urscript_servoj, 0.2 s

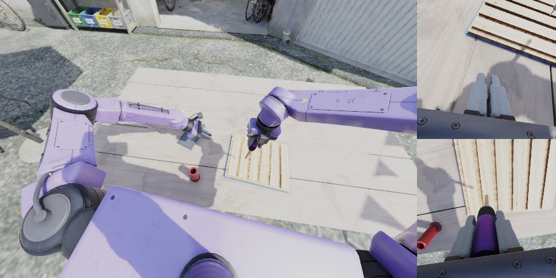R joints 130 32 51 119 94 74 45, 412 -102 988, 0 0 -100, 7 -100 0, 30. L joints 92 45 49 96 -12 -26 94, 501 104 819, 12 -73 -67, -99 -17 1, 8. Torso joints 767. Base. Camera 116 16 1467, 49 11 -86, 22 -97 0
servoj([2.2770, 0.5521, 0.8951, 2.0776, 1.6453, 1.2930, 0.7816]) # right
rq_move(173) # right
servoj([1.6139, 0.7926, 0.8520, 1.6751, -0.2180, -0.4544, 1.6454]) # left
rq_move(232) # left
set_torso([0.767])
set_base([0.000, 0.000, 0.0000])

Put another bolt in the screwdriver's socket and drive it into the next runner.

servoj([2.3712, 0.7516, 0.7553, 2.2671, 1.5505, 1.2786, 0.7670]) # right
rq_move(199) # right
servoj([1.9835, 0.4895, 0.4154, 1.8035, -0.2335, -0.1552, 2.0182]) # left
rq_move(230) # left
set_base([0.000, 0.000, 0.0002])
